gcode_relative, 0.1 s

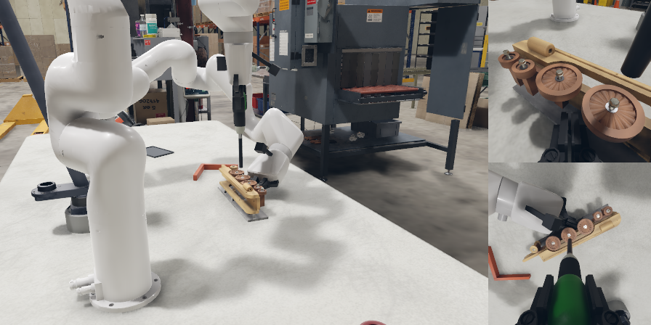R 411 9 1041, 0 -1 -100, -48 -88 1, 34. L 443 -11 790, -72 -55 -41, -61 80 0, 3. Camera 37 -1019 1201, 34 90 -29, 94 -35 -1

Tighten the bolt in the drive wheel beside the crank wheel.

T1 G91 G1 X0.5 Y0.1 Z-0.4 A0.0 B0.0 C1.0 S0.0
T2 G91 G1 X0.0 Y0.0 Z0.0 A0.0 B0.0 C0.0 S6.4
